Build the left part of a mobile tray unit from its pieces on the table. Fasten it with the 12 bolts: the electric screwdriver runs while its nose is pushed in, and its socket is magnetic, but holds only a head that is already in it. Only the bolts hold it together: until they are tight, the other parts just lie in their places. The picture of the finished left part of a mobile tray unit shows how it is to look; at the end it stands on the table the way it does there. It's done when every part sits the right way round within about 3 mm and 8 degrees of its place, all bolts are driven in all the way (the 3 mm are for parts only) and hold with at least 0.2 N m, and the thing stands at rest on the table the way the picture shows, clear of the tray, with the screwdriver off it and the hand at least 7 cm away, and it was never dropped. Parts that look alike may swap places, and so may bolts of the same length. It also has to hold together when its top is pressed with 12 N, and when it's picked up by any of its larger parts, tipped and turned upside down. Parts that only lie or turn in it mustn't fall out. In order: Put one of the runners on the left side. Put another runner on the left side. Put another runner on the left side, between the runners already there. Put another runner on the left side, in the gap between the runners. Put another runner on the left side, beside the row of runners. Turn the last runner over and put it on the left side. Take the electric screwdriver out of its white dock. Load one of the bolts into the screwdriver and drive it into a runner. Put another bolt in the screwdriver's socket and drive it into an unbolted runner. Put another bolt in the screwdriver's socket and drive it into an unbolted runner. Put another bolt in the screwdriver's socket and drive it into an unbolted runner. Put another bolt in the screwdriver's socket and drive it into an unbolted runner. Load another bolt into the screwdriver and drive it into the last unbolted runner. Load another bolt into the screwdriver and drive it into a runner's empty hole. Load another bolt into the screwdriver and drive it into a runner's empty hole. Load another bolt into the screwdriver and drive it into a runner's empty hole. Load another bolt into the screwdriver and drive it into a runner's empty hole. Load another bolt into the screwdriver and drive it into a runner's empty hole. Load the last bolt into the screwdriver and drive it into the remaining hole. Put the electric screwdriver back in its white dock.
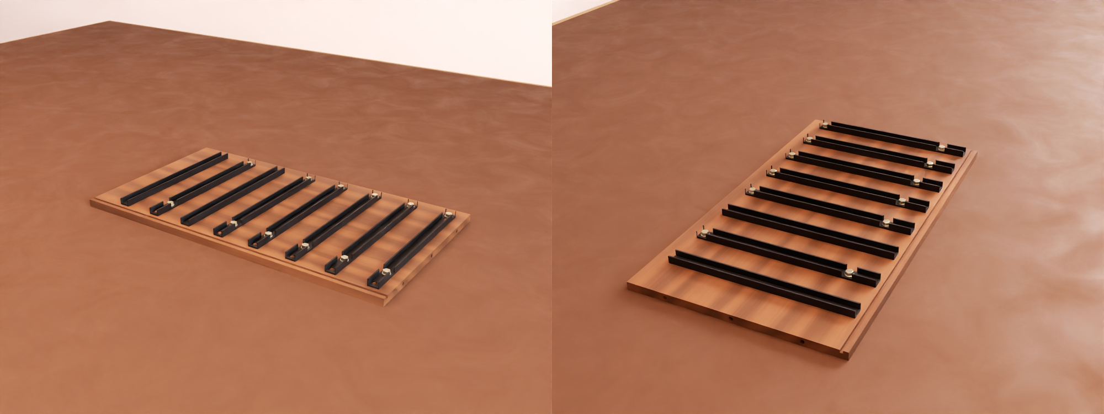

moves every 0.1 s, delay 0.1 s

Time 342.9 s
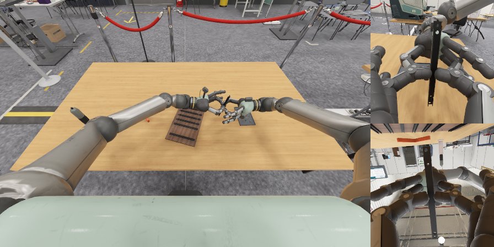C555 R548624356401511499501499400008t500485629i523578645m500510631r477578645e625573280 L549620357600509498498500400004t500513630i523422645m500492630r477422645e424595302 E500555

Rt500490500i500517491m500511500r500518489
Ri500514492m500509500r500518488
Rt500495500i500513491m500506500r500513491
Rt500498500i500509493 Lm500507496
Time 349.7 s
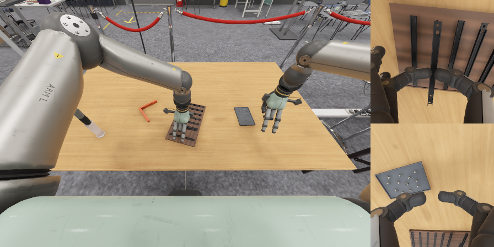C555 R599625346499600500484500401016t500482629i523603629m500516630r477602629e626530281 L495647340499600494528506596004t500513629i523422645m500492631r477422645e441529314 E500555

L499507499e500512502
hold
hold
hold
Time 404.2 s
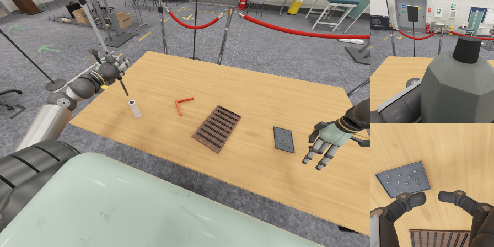C555 R635625304500600500450500413016t500482629i523603629m500516630r477602629e638530234 L427577390542500591591500458000t500502639i523533551m500518579r477533550e375600255 E520555

Lm500491444 B507467500
Lm500489442 B508457500
Lm500491444 B510448500
Lm500492442 B511441500
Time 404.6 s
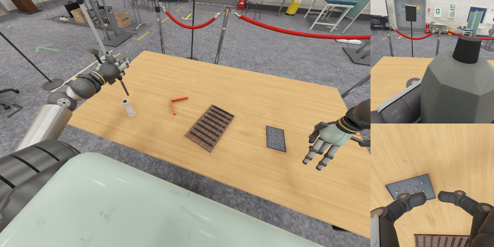C555 R636625304500600500450500413016t500482629i523603629m500516630r477602629e642530233 L428577390542500591591500458000t500502639i523533551m500518579r477533550e378600255 E520555

Lm500489442 B512437500
Lm500490443 B512436500
Lm500492441 B512437499
Lm500493443 B511440499
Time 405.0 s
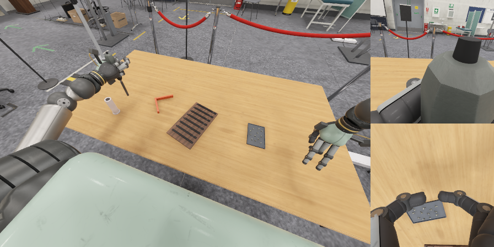C555 R635625304499600500450500413016t500482629i523603629m500516630r477602629e638530234 L427577390542500591591500458000t500502639i523533551m500518579r477533550e374600256 E520555

Lm500490442 B510444500
Lm500491444 B510448500
Lm500489442 B508458500
Lm500491444 B506467500
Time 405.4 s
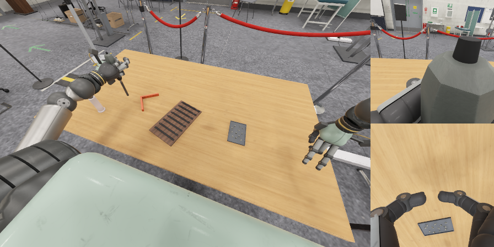C555 R635625304499600500450500413016t500482629i523603629m500516630r477602629e637530234 L427577390542500591591500458000t500502639i523533551m500518579r477533550e373600256 E520555

Lm500492442 B504480500
R496497499500500499500 Lm500489442 B502490500
Lm500490443
Lm500492441
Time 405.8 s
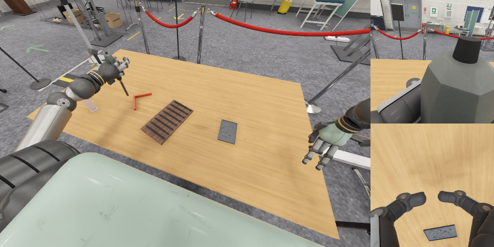C555 R634625304499600500450500413016t500482629i523603629m500516630r477602629e637530234 L426577390542500591591500458000t500502639i523533551m500518579r477533550e373600255 E520555

Lm500493443
R501500499 Lm500490442
Lm500491444
Lm500489443
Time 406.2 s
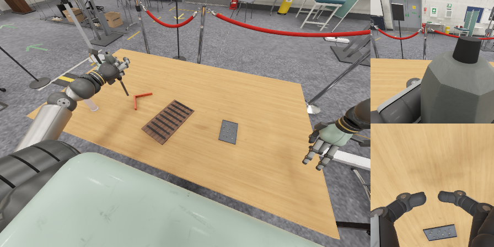C555 R635625304500600500450500413016t500482629i523603629m500516630r477602629e638530234 L427577390542500591591500458000t500502639i523533551m500518579r477533550e374600255 E520555

Lm500491444
Lm500492442
Lm500489442
Lm500490443
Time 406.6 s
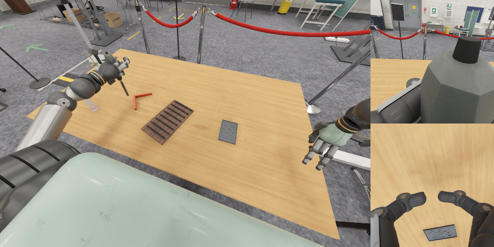C555 R635625304500600500450500413016t500482629i523603629m500516630r477602629e638530234 L427577390542500591591500458000t500502639i523533551m500518579r477533550e374600255 E520555

Lm500492441
Lm500493443
Lm500490442
Lm500491444
Lm500489443
Lm500491444
Lm500492442
Lm500489442
Lm500490443
Lm500492441
Lm500493443
Lm500490442
Lm500491444
Lm500489443
Lm500491444
Lm500492442
Lm500489442
Lm500490443
Lm500492441
Lm500493443
Lm500490442
Lm500491444
Lm500489443
Lm500491444
Lm500492442
Lm500489442
Lm500490443
Lm500492441
Lm500493443
Lm500490442
Lm500491444
Lm500489443
Lm500491444
Lm500492442
Lm500489442
Lm500490443
Lm500492441
Lm500493443
Lm500490442
Lm500491444
Lm500489443
Lm500491444
Lm500492442
Lm500489442
Lm500490443
Lm500492441
Lm500493443
Lm500490442
Lm500491444
Lm500489443
Lm500491444
Lm500492442
Lm500489442
Lm500490443
Lt500482492m500492441
Lm500493443
Lm500490442
Lm500491444
Lm500489443
Lm500491444
Lm500492442
Lm500489442
Lm500490443
Lm500492441
Lm500493443
Lm500490442
Lm500491444
Lm500489443
Lm500491444
Lm500492442
Lm500489442
Lm500490443
Lm500492441
Lm500493443
Lm500490442
Lm500491444
Lm500489443
Lm500491444
Lm500492442
Lm500486440
Lm500490443
Lm500492441
Lm500489439
Lm500488441
Lm500491443
Lm500489443
Lm500491444
Lm500491440
Lm500482437
Lm500487441
Lm500491440
Lm500487438
Lm500480436
Lm500489442
Lm500485440
Lm500482438
Lm500478433
Lm500474436
Lm500475436
Lm500476435
Lm500476437
Lm500473438
Lm500473440
Lm500471440
Lm500470440
Lm500472440
Lm500470442
Lm500471442
Lm500472442
Lm500471441
Lm500472442
Lm500472439
hold
Lm500472442
Lm500472439
Lm500473440
Lm500470441
Lm500470442
Lm500474440
Lm500471441
Lm500471442
Lm500472442
Lm500471441
Lm500472442
Lm500472439
hold
R496499501500502500500 L503494497500500501500m500472442
R490498503500505500500t500501500m500499500 L507490494501501501500m500472439
R480498508499509500500t500505500m500495500 L517487486504503503500m500473440
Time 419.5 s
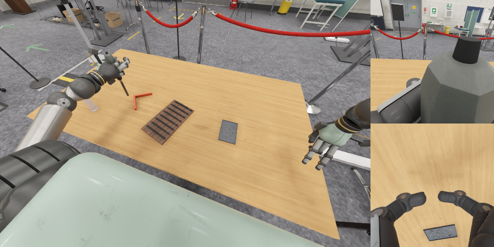C555 R634625304500600500449500414016t500482629i523603629m500516630r477602629e638530234 L427576390542500591591500458000t500501639i523533551m500517578r477533550e374600255 E520555

R470500512498512500500t500502500i500499501m500498499r500499501 L529486476508505506500m500470441
R461503516498517500500t500503499i500497503m500495498r500496504 L545489463512508509500m500470442e506509485
R456504519498520500500t500504498i500494505m500494497r500494505 L556494452516511511500m500474440e509512480
R453507521497521500500i500494505r500494505 L563500445518513512500m500471441e512515477
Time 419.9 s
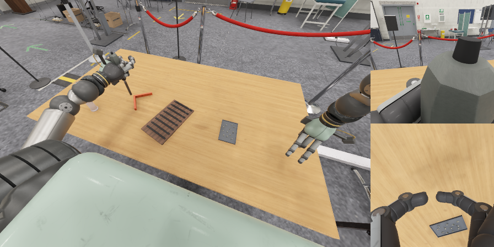C555 R622626309500600498434498425010t500485628i523602630m500513630r477602630e635530242 L440571380549493587587513452000t500501639i523533551m500517578r477533550e376602252 E520555

R452510521497522500500t500504499i500494505m500496499r500494505 L565506442519513512500m500471442e513515477
R452512521497522500500i500494505m500497499r500494505 L564512441520513512500m500472443
R453514521498521500500t500503499i500493505m500497499r500493505e473503539 L560516440520513513500m500471441e510508479
R453516521498521500500t500499502i500508493m500504503r500506495 L557520441519513513500m500472442
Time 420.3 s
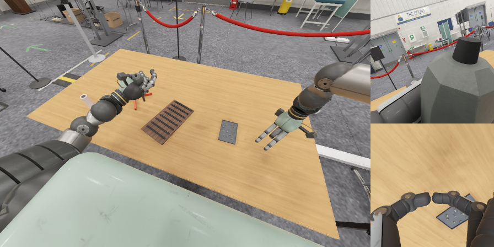C555 R601630319499600493413496450000t500489627i523595636m500507628r477595636e626532259 L468574356566480572572542446000t500501639i523533551m500517578r477533550e382609241 E520555

R453518521498521500500t500498502i500509492r500507494e470511536 L555525443519514513500m500472439
R456520519498520500500i500510492r500508494 L552528445519514513500m500473440
R457521519498520500500r500506495 L550531443519513513500m500471441
R459523516498518500500 L549536444519513513500m500472442
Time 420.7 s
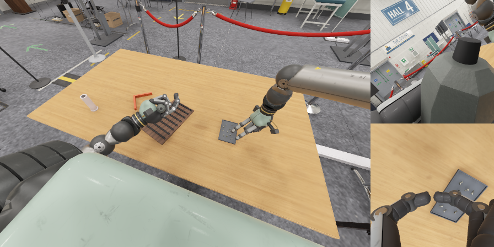C555 R581638328497599490402495479004t500488629i523601630m500510630r477598633e613536275 L492584332582476552552570451000t500501639i523533551m500517578r477533550e386611234 E520555

R466523513499515500500 L545539448519513514500m500470442
R474522510499512500500 L543542450519514514500m500472443
R483518506500508500500 L540543453518514514500m500472440
R491513503500504500500 L538546455518513514500m500470442
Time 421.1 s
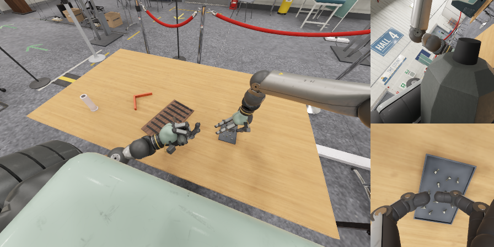C555 R567647334495599488400495501005t500488629i523603629m500511630r477603629e602546284 L510597311592479533533588464000t500501639i523533550m500517578r477533550e388614235 E520555

R498508500 L534547459518512513500m500471442
R501504499 L530545464517512512500m500472439
L524540471514510511500m500473440
L517531479510508509500m500471441
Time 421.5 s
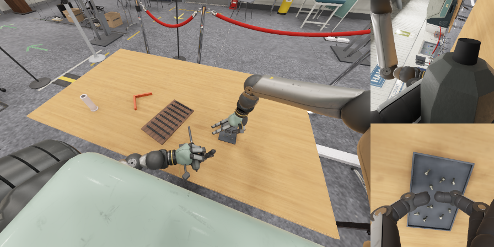C555 R563652335495599488400495507005t500488629i523603629m500511630r477603629e599549286 L528619291599491510510599489000t500501639i523533550m500517578r477533550e393619241 E520555

L510520487507505507500m500472442
L505510494m500470442
Lm500472443
L500500499500501502500m500472440
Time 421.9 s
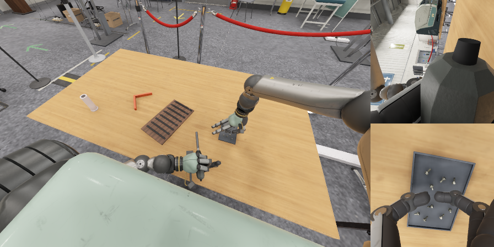C555 R564653335495599488400495507005t500488629i523603629m500511630r477603629e600549286 L533629285600499502501600499000t500501639i523533550m500517578r477533550e396621245 E520555

L500499499501501502500m500470442
L500499499m500471442
Lm500472439
Lm500473440
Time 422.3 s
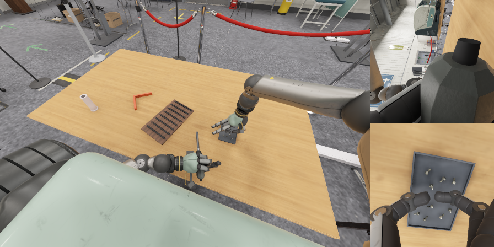C555 R564652335495599488400495507005t500488629i523603629m500511630r477603629e600549286 L533629285600500501500600500000t500501639i523533550m500517578r477533550e396621246 E520555

Lm500471441
Lm500472442
Lm500470442
Lm500472443
Lm500472440
Lm500470442
Lm500471442
Lm500472439
Lm500473440
Lm500471441
Lm500472442
Lm500470442
Lm500472443
Lm500472440
Lm500470442
Lm500471442
Lm500472439
Lm500473440
Lm500471441
Lm500472442
Lm500470442
Lm500472443
Lm500472440
Lm500470442
Lm500471442
Lm500472439
Lm500473440
Lm500471441
Lm500472442
Lm500470442
Lm500472443
Lm500472440
Lm500470442
Lm500471442
Lm500472439
Lm500473440
Lm500471441
Lm500472442
Lm500470442
Lm500472443
Lm500472440
Lm500470442
Lm500471442
Lm500472439
Lm500473440
Lm500471441
Lm500472442
Lm500470442
Lm500472443
Lm500472440
Lm500470442
Lm500471442
Lm500472439
Lm500473440
Lm500471441
R499500499 Lm500472442
Lm500470442
R499501499 Lm500472443
R500503499 Lm500472440
R500504498501499501500 Lm500470442
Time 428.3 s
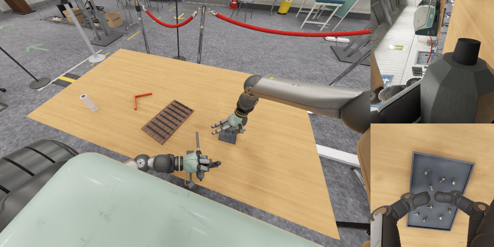C555 R563653336495599488400495507005t500488629i523603629m500511630r477603629e599549286 L533629285600500501500600500000t500501639i523533550m500517578r477533550e396621246 E520555

R499504498 Lm500471442
R499504498 Lm500472439
R500504498 Lm500473440
R500504499 Lm500471441
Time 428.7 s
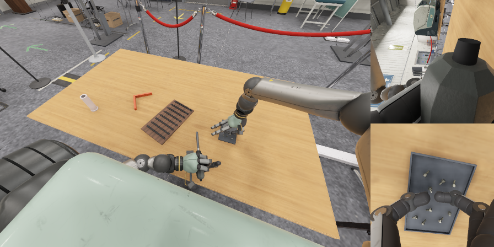C555 R563655335494599489400494506005t500488629i523603629m500511630r477603629e600551286 L533629285600500501500600500000t500501639i523533550m500517578r477533550e396621246 E520555

R500504499 Lm500472442
R500504499 Lm500470442
R500503499 Lm500472443
R500502499 Lm500472440
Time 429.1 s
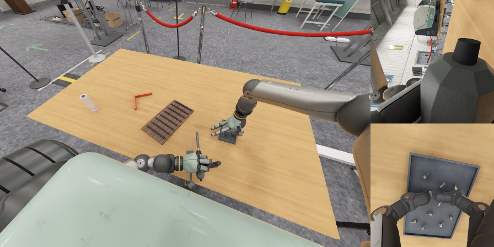C555 R563657335494599489400494506005t500488629i523603629m500511630r477603629e599552286 L533629285600500501500600500000t500501639i523533550m500517578r477533550e396621246 E520555

R500499499 Lm500470442
Lm500471442
Lm500472439
Lm500473440
Lm500471441
Lm500472442
Lm500470442
Lm500472443
Lm500472440
Lm500470442
Lm500471442
Lm500472439
Lm500473440
Lm500471441
Lm500472442
Lm500470442
Lm500472443
Lm500472440
Lm500470442
Lm500471442
Lm500472439
Lm500473440
Lm500471441
Lm500472442
Lm500470442
Lm500472443
Lm500472440
Lm500470442
Lm500471442
Lm500472439
Lm500473440
Lm500471442
Rt500502500m500499500 Lm500472442
R500500499t500505500m500495500 Lm500470442
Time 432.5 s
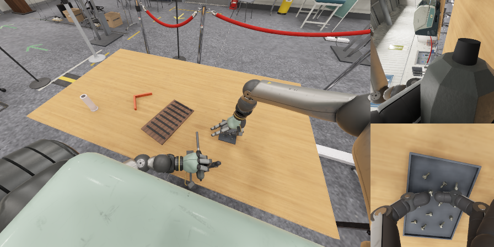C555 R563657335494599489400494506005t500488629i523603629m500511630r477603629e599552286 L533629285600500501500600500000t500501639i523533550m500517578r477533550e396621246 E520555

R500501499 Lm500472443
R500501499t500504500m500495500 Lm500472440
Rt500499500m500499499 Lm500470442
Rt500501499i500498502m500496498r500498501 Lm500471442
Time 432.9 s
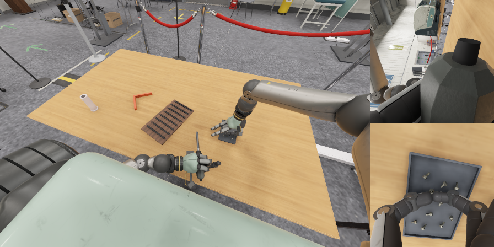C555 R563658335494599489400494506000t500492629i523603629m500507631r477603629e599552286 L533629285600500501500600500000t500501639i523533550m500517578r477533550e396621246 E520555

Ri500494505m500495497r500495505 Lm500472439
Rt500502499i500493506r500494505 Lm500473440
Ri500494505r500494505 Lm500471442
R500498499i500494505r500494505 Lm500472442
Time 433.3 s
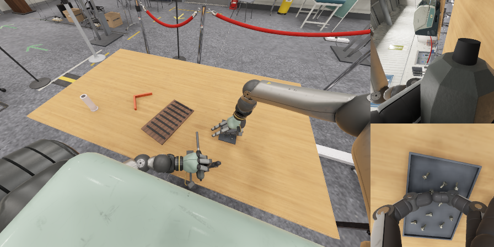C555 R563658335494599489400495506000t500491628i523598634m500506630r477597634e599552286 L533629285600500501500600500000t500501639i523533550m500517578r477533550e396621246 E520555

R500494499i500494504r500493505 Lm500470442
R499486499i500496503 Lm500472443
R496477500i500497502r500497502 Lm500472440
R492468501499499500500i500497502r500497502e494480503 Lm500470442
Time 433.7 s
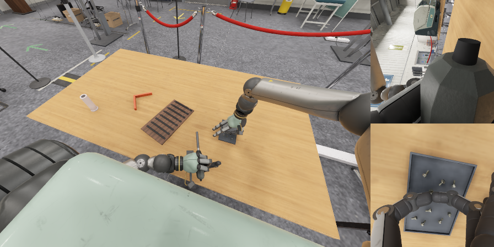C555 R562654335494599489400494506000t500491628i523592638m500506630r477590639e600551285 L533629285600500501500600500000t500501639i523533550m500517578r477533550e396621245 E520555

R487463503499499499500i500498501e488471505 Lm500471442e501500501
R479460504i500498501e482468507 Lm500472440
R472460503499499499500i500498501e476468507 Lm500473440
R466463504498499499500i500497502e469471509 Lm500471442
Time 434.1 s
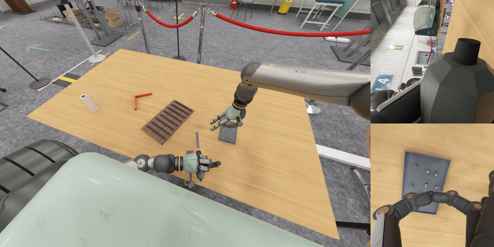C555 R555638337495599488400495505000t500491628i523589640m500506630r477588641e596540287 L533630285600500501500600500000t500501639i523533550m500517578r477533550e396621245 E520555

R461469503498499499500i500497502e463474510 Lm500472442
R456474504498498499500 Lm500470442
R454482502498498498500 Lm500472443
R452493501e455495509 Lm500472440
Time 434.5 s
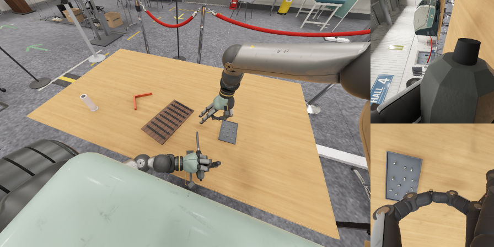C555 R538625339497599485400498502000t500491628i523586642m500506630r477588641e581528291 L533629285600500501500600500000t500501639i523533550m500517578r477533550e396621246 E520555

R453503500499499499500e455497507 Lm500470442
R459511495499498499500 Lm500471442
R467516491 Lm500472440
R479516488500499500500 Lm500473440
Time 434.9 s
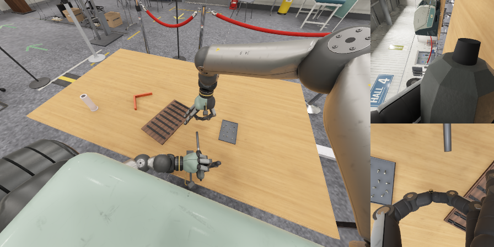C555 R519628338500599483400500500000t500491628i523585642m500506630r477588641e563528294 L533629285600500501500600500000t500501639i523533550m500517578r477533550e396621245 E520555

R489512486 Lm500471442
R495506487 Lm500472442
R499501490 Lm500470442
R500499494 Lm500472443
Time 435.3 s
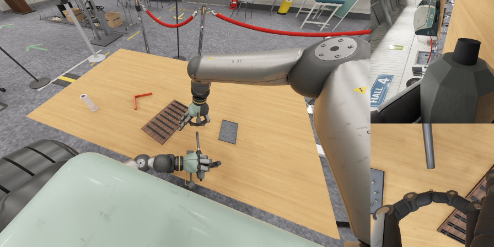C555 R514632333500599483400500500000t500491628i523585642m500506630r477588641e561531295 L533629285600500501500600500000t500501639i523533550m500517578r477533550e396621245 E520555

Lm500472440
Lm500470442
Lm500471442
Lm500472440
Lm500473440
Lm500471442
Lm500472442
Lm500470442
Rt500503498 Lm500472443
Lm500472440
Lm500470442
Lm500471442
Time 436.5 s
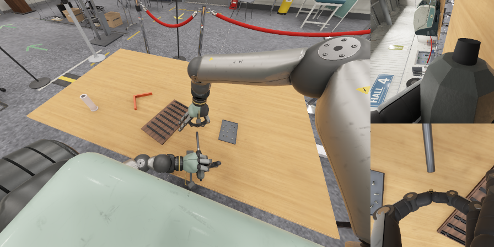C555 R514632332500599483400500500000t500491628i523585642m500506630r477588641e562531295 L533629285600500501500600500000t500501639i523533550m500517578r477533550e396621245 E520555

Lm500472440
Lm500473440
Lm500471442
Lm500472442
Lm500470442
Rm500497498 Lm500472443
Lm500472440
Lm500470442
Lm500471442
Lm500472440
Lm500473441
Lm500471442
Lm500472442
Lm500470442
Lm500472443
Lm500472440
Lm500470442
Lm500471442
Lm500472440
Lm500473441
Lm500471442
Lm500472442
Rm500497499 Lm500470442
Lm500472443
Lm500472440
Lm500470442
Lm500471442
Lm500472440
Lm500473441
Lm500471442
Lm500472442
R501499498 Lm500470442
R500498495499500500500i500501499 Lm500472443
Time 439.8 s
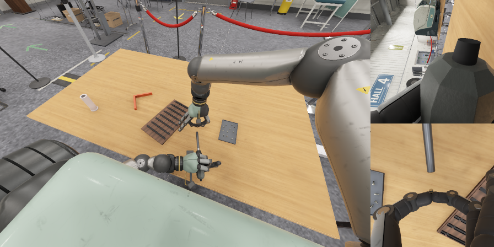C555 R514632332500599483400500500000t500491628i523585642m500506630r477588641e562531295 L533629285600500501500600500000t500501639i523533550m500517578r477533550e396621245 E520555

R500498491r500500499 Lm500472440
R500497488498501500500r500501499 Lm500470442
R500497487i500499500r500500499 Lm500471442
R499498488498500499500r500498501 Lm500472440
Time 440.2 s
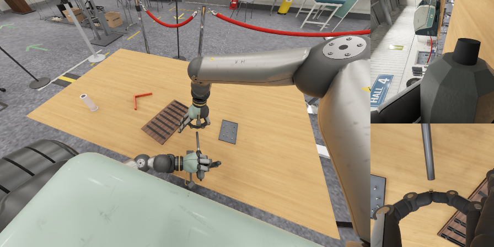C555 R513631329500598481400500500000t500491628i523586641m500506630r477588640e563531295 L533629285600500501500600500000t500501639i523533550m500517578r477533550e396621245 E520555

R499498491m500498499 Lm500473441
R499498494i500501500 Lm500471442
R501499495 Lm500472442
R501501496 Lm500470442
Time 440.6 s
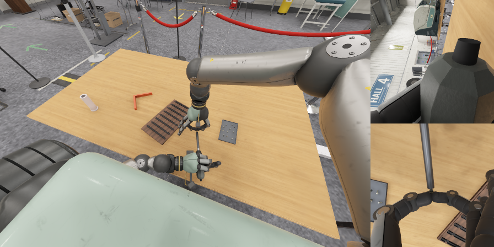C555 R513631326501598480400501500000t500492628i523586641m500506630r477585641e564531295 L533629285600500501500600500000t500501639i523533550m500517578r477533550e396621245 E520555

R501502497t500502499r500501500 Lm500472443
R501502497501500500500i500501499 Lm500472440
R500502497503500500500 L500500500501500502500m500470442
R500502496505500500500i500500499 L500503500501501507500m500471442
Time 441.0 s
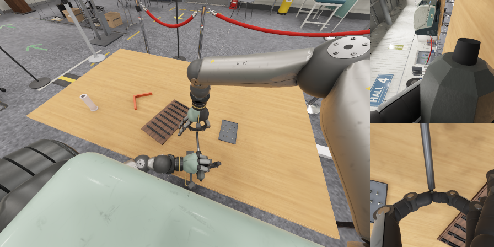C555 R513632326501598481400501500000t500492628i523586641m500506630r477587641e565531295 L533629285600500502500600500000t500501639i523533550m500517578r477533550e396621245 E520555

R501501496507500500500r500501499 L500506500500501513500m500472440
R501499496509500501500 L500508501500501517500m500473441
R501498496509500501500 L499509501501501519500m500471442
R500498496506500500500i500501500r500499500e506494498 L499510501501501520500m500472442
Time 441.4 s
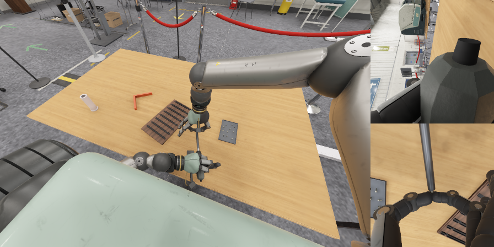C555 R513632325500600492400500500000t500492628i523586641m500506630r477587641e569530294 L533633284598519501481598500000t500501639i523533550m500517578r477533550e395621248 E520555

R500499496 L498510500500501521500m500470442
R500500496500500500500 L496510501500501521500m500472443
L495510501500501521500m500472440
R501500497 L496510502500501521500m500471442
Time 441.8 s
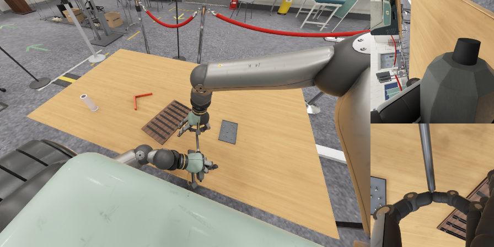C555 R513632325500600495400500501000t500492628i523587640m500506630r477586641e571529294 L532639284589545501455589499000t500501639i523533550m500517578r477533550e397622257 E520555

L495509501500501521500m500472443
L494509500500501521500m500472440
L493508500500502521500m500471442
L492508500499502520500m500472443e544490568
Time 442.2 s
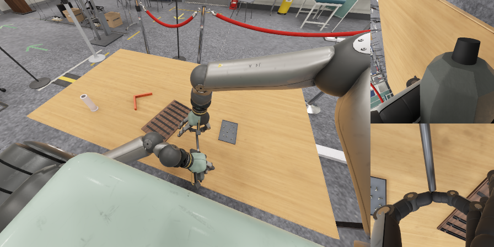C555 R513632325500600495400500501000t500492628i523587641m500506630r477586641e571529293 L529643284572569501431572499000t500501639i523533550m500517578r477533550e406623275 E520555

R501499498 L492507501500501518500m500472440e542482567
L495504502501500512500
R500498500 L497501502m500473441
R500498502 Lm500474441
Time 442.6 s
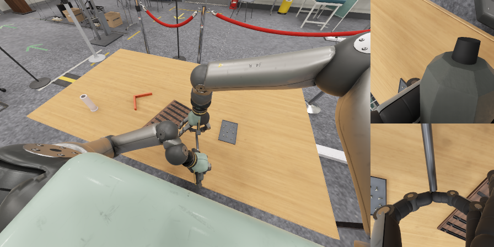C555 R513632325500600495400500501000t500492628i523587641m500506630r477586641e571529293 L526646284558581501419558500000t500501639i523533550m500517578r477533550e420619297 E520555

R500499506t500502498 Lm500471442
R500499509 L501499500499501501500
R501499509 Lm500472442
R501499505
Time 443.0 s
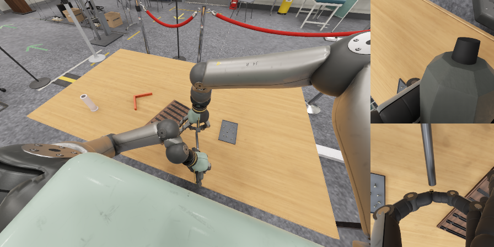C555 R513632328500600495400500500000t500492628i523587641m500506630r477586641e569529294 L526646284557582499418557500000t500501639i523533550m500517578r477533550e422618298 E520555

Lm500470442
R500499499 Lm500471442
Lm500472443
hold
Lm500472440
hold
Lm500474441
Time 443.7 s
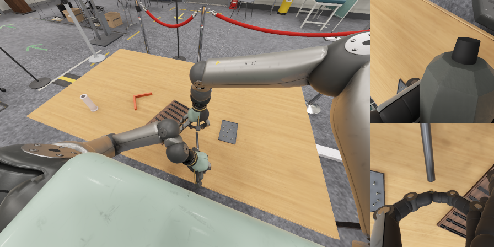C555 R513632329500600495400500500000t500492628i523587641m500506630r477586641e568529294 L526646284557582499418557500000t500501639i523533550m500517578r477533550e422618298 E520555

Lm500470442
Lm500471442
hold
Lm500472443
Lm500472440
hold
Lm500474441
hold
Lm500471442
hold
Lm500472442
hold
Lm500470442
Lm500471442
Lm500472443
hold
Lm500472440
hold
Lm500474441
Lm500470442
Lm500471442
hold
Lm500472443
Lm500472440
hold
Lm500473441
Lm500474441
Lm500471442
hold
Lm500472442
hold
Lm500470442
Lm500471442
Lm500472443
hold
Lm500472440
hold
Lm500474441
R500499496496499500500 Lm500470442
R500498493491498500500 Lm500471442
R500498492489498500500
R500498492489498500500 Lm500472443
